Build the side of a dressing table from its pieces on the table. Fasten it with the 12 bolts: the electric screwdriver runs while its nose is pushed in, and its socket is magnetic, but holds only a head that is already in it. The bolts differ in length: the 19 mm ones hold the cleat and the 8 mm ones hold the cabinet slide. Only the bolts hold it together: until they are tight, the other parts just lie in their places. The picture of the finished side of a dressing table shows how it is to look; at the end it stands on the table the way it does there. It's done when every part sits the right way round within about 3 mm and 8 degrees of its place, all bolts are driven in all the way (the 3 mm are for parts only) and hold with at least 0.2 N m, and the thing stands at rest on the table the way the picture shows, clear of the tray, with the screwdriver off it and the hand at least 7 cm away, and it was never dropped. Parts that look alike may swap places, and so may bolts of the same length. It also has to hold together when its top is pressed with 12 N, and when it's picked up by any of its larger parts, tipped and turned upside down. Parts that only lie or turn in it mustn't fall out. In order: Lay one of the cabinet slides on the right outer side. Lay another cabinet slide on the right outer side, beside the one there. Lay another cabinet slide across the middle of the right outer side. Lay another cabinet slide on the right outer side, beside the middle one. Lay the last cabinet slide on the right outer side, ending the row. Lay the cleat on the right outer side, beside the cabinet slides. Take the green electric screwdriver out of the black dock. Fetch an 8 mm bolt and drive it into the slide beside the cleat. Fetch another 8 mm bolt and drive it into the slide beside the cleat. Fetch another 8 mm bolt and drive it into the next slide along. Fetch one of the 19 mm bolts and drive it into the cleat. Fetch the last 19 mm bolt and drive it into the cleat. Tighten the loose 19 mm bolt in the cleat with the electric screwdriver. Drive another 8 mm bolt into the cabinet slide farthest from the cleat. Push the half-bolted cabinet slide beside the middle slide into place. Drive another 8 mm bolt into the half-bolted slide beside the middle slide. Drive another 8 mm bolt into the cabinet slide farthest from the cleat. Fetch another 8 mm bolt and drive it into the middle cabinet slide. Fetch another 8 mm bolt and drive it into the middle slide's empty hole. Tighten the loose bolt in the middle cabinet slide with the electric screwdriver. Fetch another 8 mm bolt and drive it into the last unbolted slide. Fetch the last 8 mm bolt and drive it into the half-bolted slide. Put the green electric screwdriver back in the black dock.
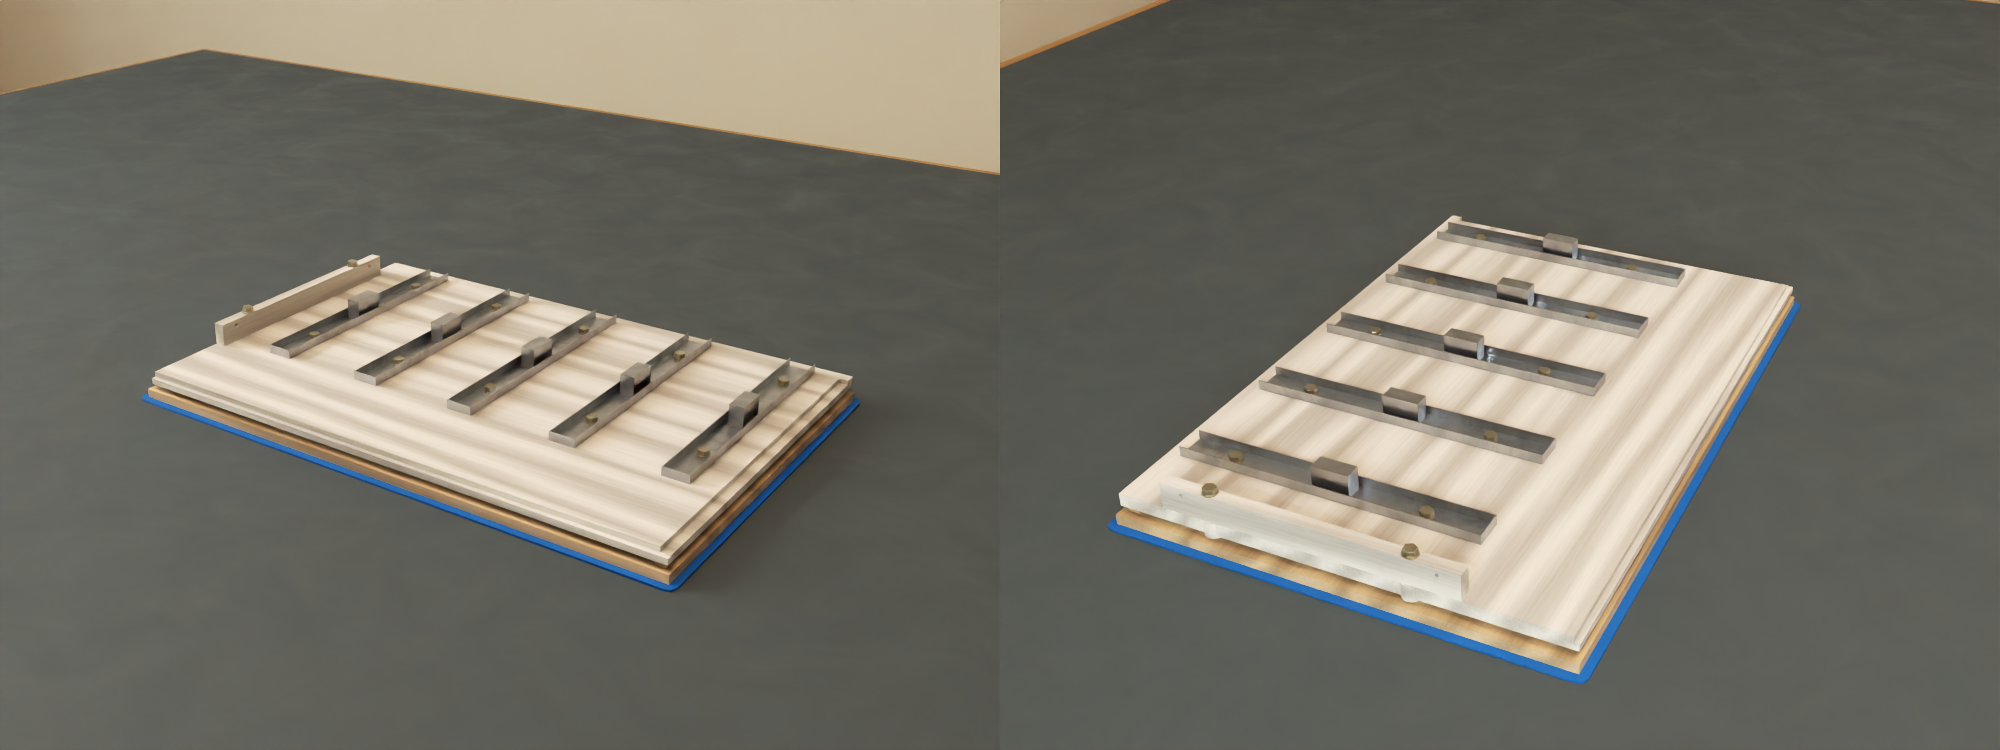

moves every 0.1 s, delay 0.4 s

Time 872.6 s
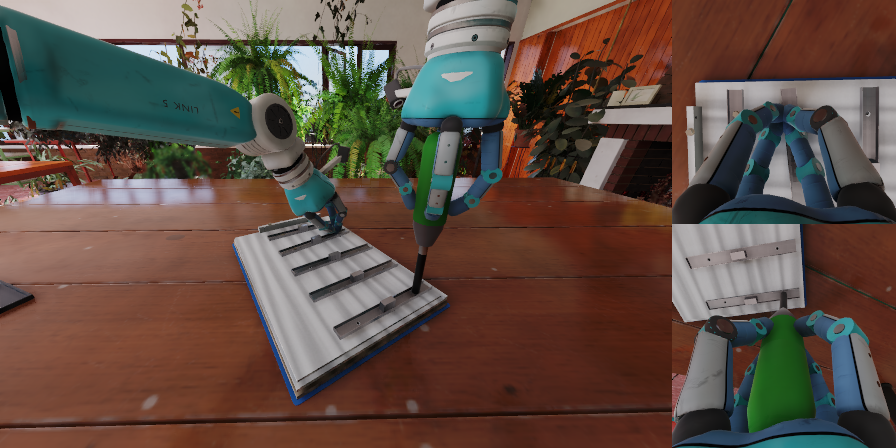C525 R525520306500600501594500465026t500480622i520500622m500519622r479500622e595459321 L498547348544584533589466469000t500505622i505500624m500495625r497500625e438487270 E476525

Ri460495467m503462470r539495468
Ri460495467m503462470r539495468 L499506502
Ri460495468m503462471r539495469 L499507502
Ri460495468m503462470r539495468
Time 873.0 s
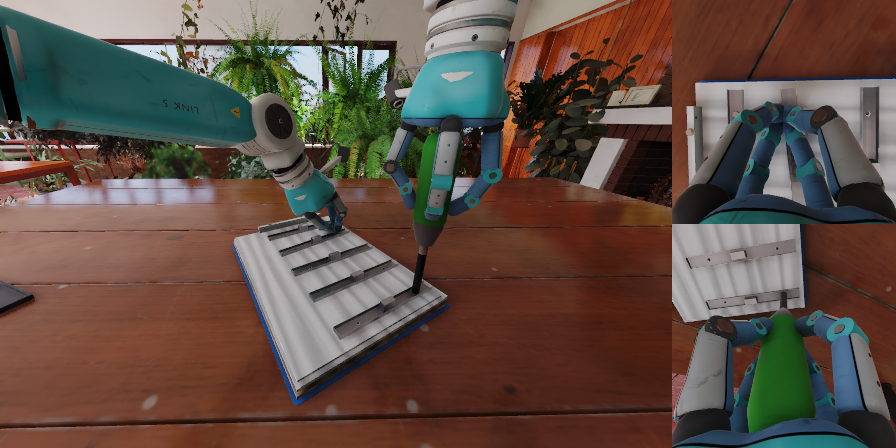C525 R525520306500600501594500465026t500480622i520500622m500519622r479500622e595459321 L498547348544584533589466469000t500505622i505500624m500495625r497500625e438487270 E476525

Ri460495468m503462471r539495469 L498508502
Ri460495468m503462471r539495469
Ri460495468m503462471r539495469
Ri460495468m503462471r539495469
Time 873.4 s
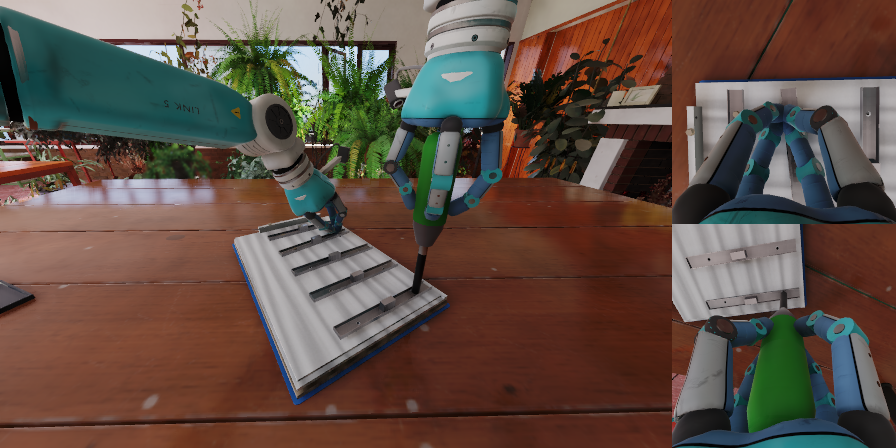C525 R525520306500600501594500465026t500480622i520500622m500519622r479500622e596459321 L498547348544584533589466469000t500505622i505500624m500495625r497500625e438487270 E476525

Ri460495468m503462471r539495469
Ri460495468m503462471r539495469
Ri460495468m503462471r539495469
Ri460495468m503462471r539495469
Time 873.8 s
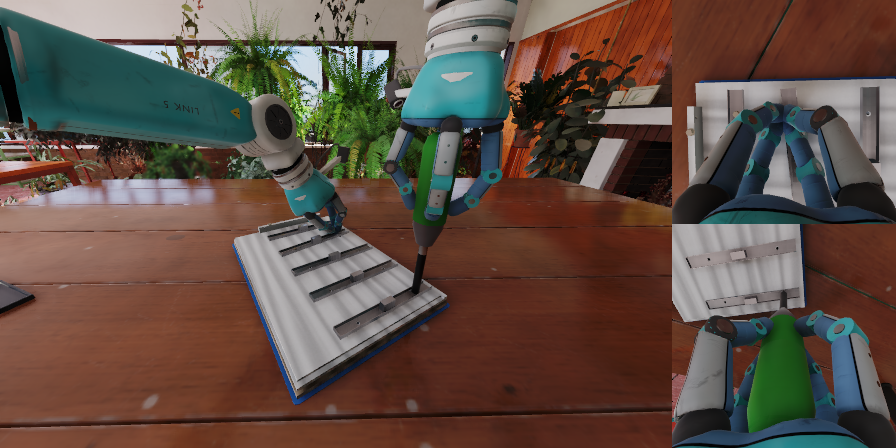C525 R525520306500600501594500465026t500480622i520500622m500519622r479500622e595459321 L498547348544584533589466469000t500505622i505500624m500495625r497500625e438488270 E476525

Ri460495468m503462471r539495469
Ri460495468m503462471r539495469 L499508501
Ri460495468m503462471r539495469
Ri460495468m503462471r539495469 L500508500
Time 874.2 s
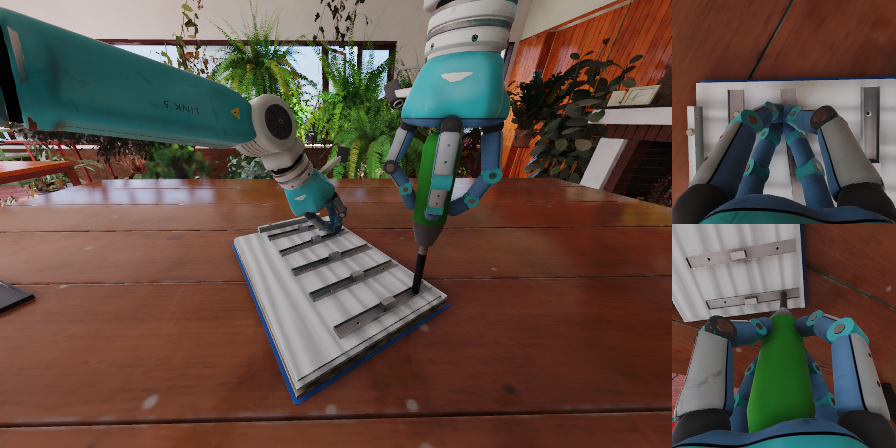C525 R525520306500600501594500465026t500480622i520500622m500519622r479500622e595459321 L498547348544584533589466469000t500505622i505500624m500495625r497500625e438488270 E476525

Ri460495468m503462471r539495469 L500508499
Ri460495468m503462471r539495469 L501508498
Ri460495468m503462471r539495469
Ri460495467m503462470r539495468
Ri460495468m503462471r539495469
Ri460495468m503462471r539495469
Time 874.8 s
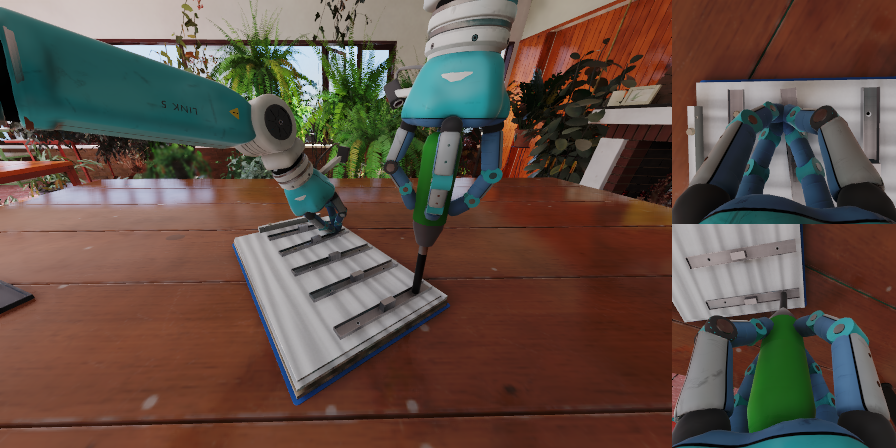C525 R525520306500600501594500465026t500480622i520500622m500519622r479500622e596459321 L498547348544583533589466469000t500505622i505500624m500495625r497500625e437487270 E476525

Ri460495468m503462471r539495469
Ri460495468m503462471r539495469
Ri460495468m503462471r539495469
Ri460495468m503462471r539495469
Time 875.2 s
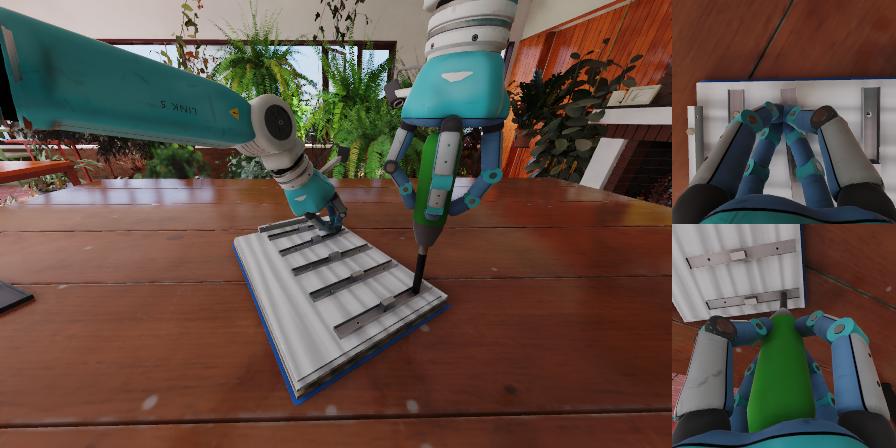C525 R525520306500600501594500465026t500480622i520500622m500519622r479500622e596459321 L498547348544583534589466469000t500505622i505500624m500495625r497500625e437487270 E476525

Ri460495468m503462471r539495469
Ri460495468m503462471r539495469
Ri460495468m503462471r539495469
Ri460495468m503462471r539495469
Ri460495468m503462471r539495469
Ri460495468m503462471r539495469
Ri460495468m503462471r539495469
Ri460495468m503462471r539495469
Ri460495468m503462471r539495469
Ri460495468m503462471r539495469
Ri460495468m503462471r539495469
Ri460495468m503462471r539495469
Ri460495468m503462471r539495469
Ri460495468m503462471r539495469
Ri460495468m503462471r539495469
Ri460495468m503462471r539495469
Ri460495468m503462471r539495469
Ri460495468m503462471r539495469
Ri460495468m503462471r539495469
Ri460495468m503462471r539495469
Ri460495468m503462471r539495469
Ri460495468m503462471r539495469
Ri460495468m503462471r539495469
Ri460495468m503462471r539495469
Ri460495468m503462471r539495469
Ri460495468m503462471r539495469
Ri460495468m503462471r539495469
Ri460495468m503462471r539495469
Ri460495468m503462471r539495469
Ri460495468m503462471r539495469
Ri460495468m503462471r539495469
Ri460495468m503462471r539495469
Ri460495468m503462471r539495469
Ri460495468m503462471r539495469
Ri460495468m503462471r539495469
Ri460495468m503462471r539495469
Ri460495468m503462471r539495469
Ri460495468m503462471r539495469
Ri460495468m503462471r539495469
Ri460495468m503462471r539495469
Ri460495468m503462471r539495469 L501506498
Ri460495468m503462471r539495469 L501503498
Ri460495467m503462470r539495468 L501500498
Ri460495467m503462470r539495468 L501497498
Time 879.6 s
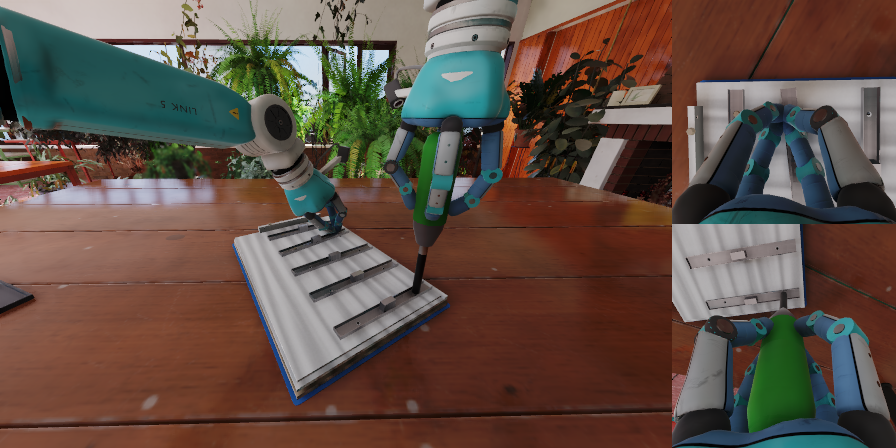C525 R525520306500600501594500465026t500480622i520500622m500519622r479500622e596459321 L498547348544583534589466469000t500505622i505500624m500495625r497500625e437487270 E476525

Ri460495467m503462470r539495468 L501493498
Ri460495468m503462471r539495469 L501490498
Rt501532477i460495467m503462470r539495468 L501488499
Ri460495467m503462470r539495468 L499490500m500541450r540500449
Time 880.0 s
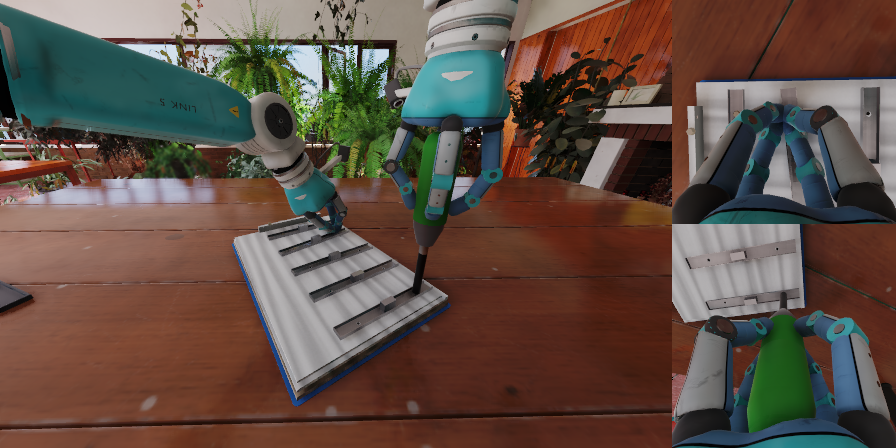C525 R523520306500600501594500466026t500480622i520500622m500519622r479500622e594459321 L496548347543584533589466470000t500505622i505500624m500495625r497500625e436488269 E476525

Rt501531478i460495468m503462471r539495469 L500493500
Ri460495467m503462470r539495468 L500495499
Ri460495467m503462470r539495468 Lm500541451r540500451
Ri460495468m503462471r539495469
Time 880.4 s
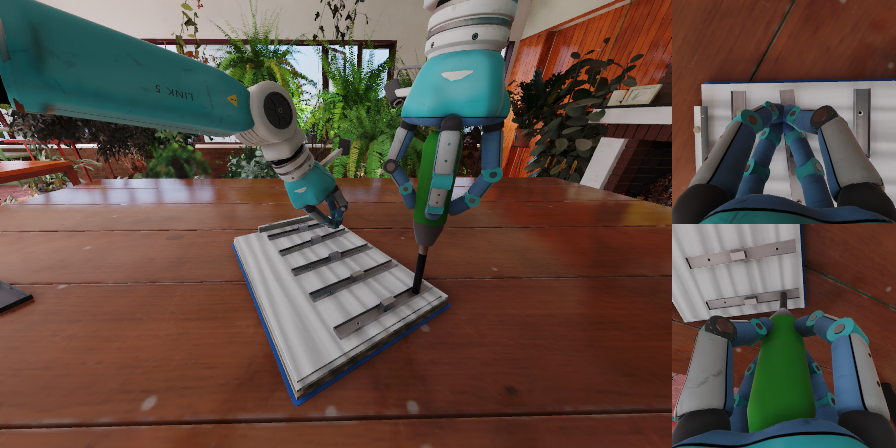C525 R523520306500600501594500466026t500480622i520500622m500519622r479500622e594459321 L496544347543584533589466470000t500505622i505500624m500496625r497500625e435486270 E476525

Ri460495468m503462471r539495469
Rt501532477i460495467m503462470r539495468
Ri460495467m503462470r539495468
Rt501531478i460495468m503462471r539495469
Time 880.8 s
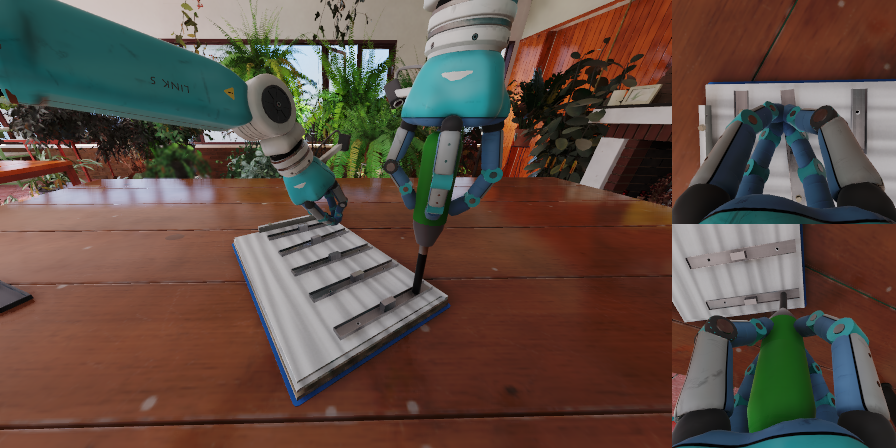C525 R523520306500600501594500466026t500480622i520500622m500519622r479500622e594459321 L496543347543584533589466470000t500505622i505500624m500496625r497500624e434485270 E476525

Ri460495468m503462470r539495468
Ri460495468m503462471r539495469
Ri460495467m503462470r539495468
Ri460495467m503462470r539495468
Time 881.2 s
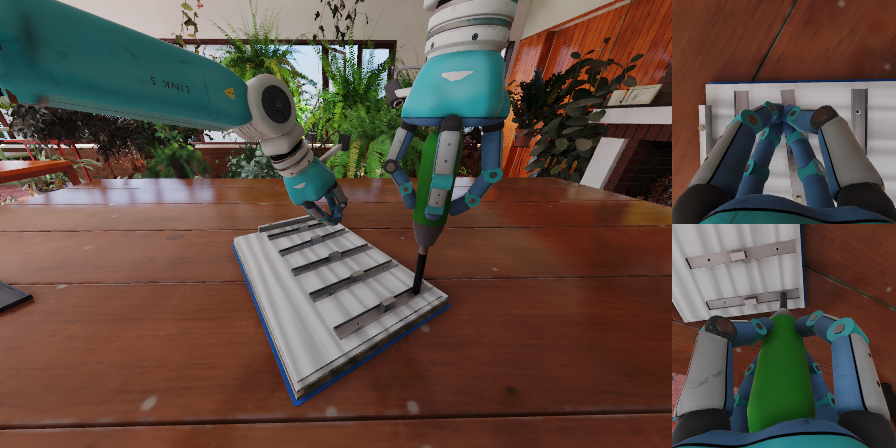C525 R523520306500600501594500466026t500480622i520500622m500519622r479500622e594459321 L496543347543584533589466470000t500505622i505500624m500496625r497500624e434485270 E476525

Ri460495467m503462470r539495468
Ri460495468m503462471r539495469
Ri460495468m503462471r539495469
Ri460495467m503462470r539495468
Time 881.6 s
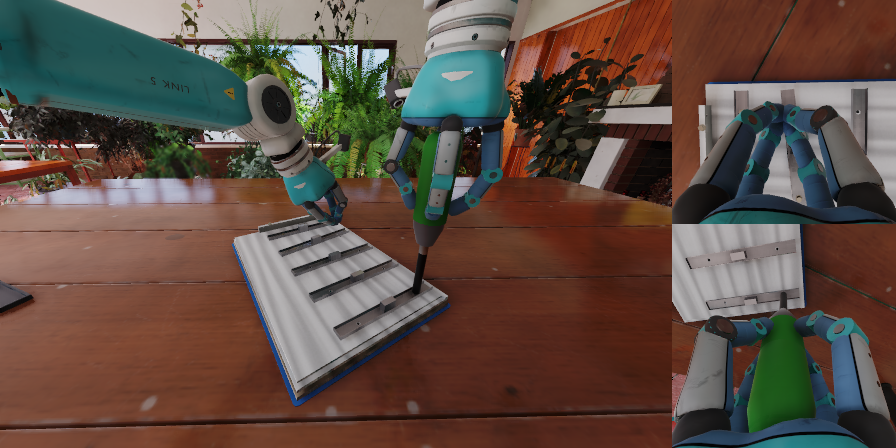C525 R523520306500600501594500466026t500480622i520500622m500519622r479500622e594459321 L496543347543584533589466470000t500505622i505500624m500496625r497500624e434485270 E476525

Rt501532477i460495467m503462470r539495468
Ri460495467m503462470r539495468
Rt501531478i460495468m503462471r539495469
Ri460495468m503462470r539495468
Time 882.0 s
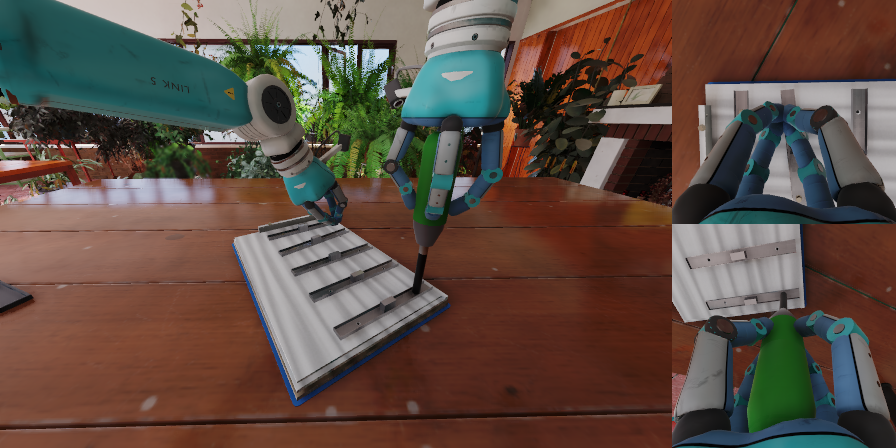C525 R523520306500600501594500466026t500480622i520500622m500519622r479500622e594459321 L496543347543584533589466470000t500505622i505500624m500496625r497500624e434485270 E476525

Ri460495468m503462471r539495469
Ri460495467m503462470r539495468
Rt501532477i460495467m503462470r539495468
Ri460495467m503462470r539495468
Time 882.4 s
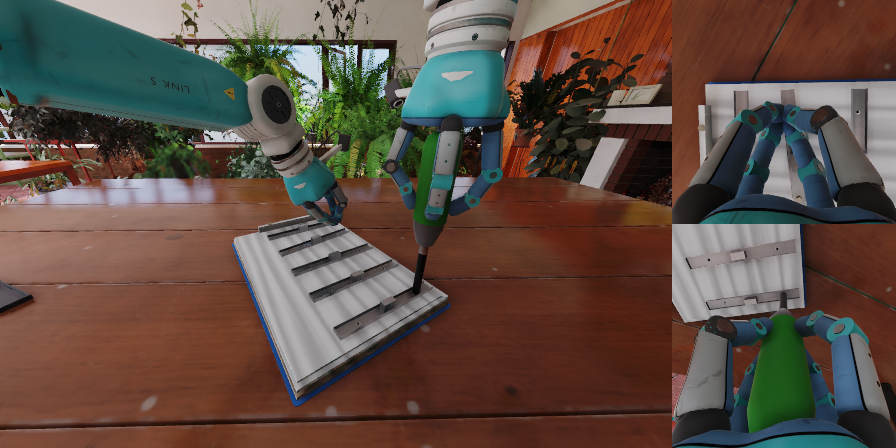C525 R523520306500600501594500466026t500480622i520500622m500519622r479500622e594459321 L496543347543584533589466470000t500505622i505500624m500496625r497500624e434485270 E476525

Rt501531478i460495468m503462471r539495469
Ri460495468m503462470r539495468
Ri460495468m503462471r539495469
Ri460495467m503462470r539495468
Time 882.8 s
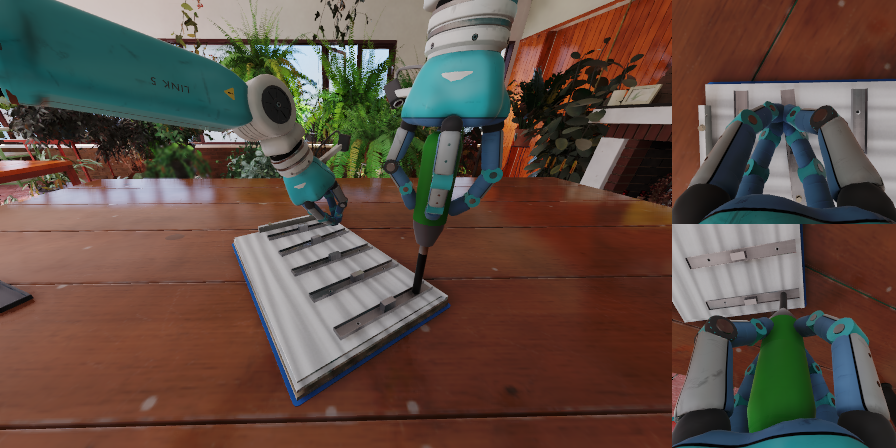C525 R523520306500600501594500466026t500480622i520500622m500519622r479500622e594459321 L496543347543584533589466470000t500505622i505500624m500496625r497500624e434485270 E476525

Rt501532477i460495467m503462470r539495468
Ri460495467m503462470r539495468
Rt501531478i460495468m503462471r539495469
Ri460495468m503462470r539495468
